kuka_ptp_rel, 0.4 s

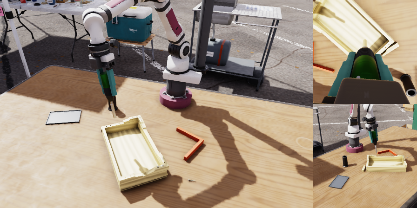R joints 28 26 82 -15 88 -42, 399 -164 249, 7 16 -99, -25 -95 -17, 33. Camera 1044 201 688, -79 -23 -56, -29 96 2

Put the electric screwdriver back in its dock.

PTP_REL {A1 9.65, A2 -6.32, A3 8.95, A4 -2.18, A5 -3.33, A6 -7.44}
GRIP(0.0)
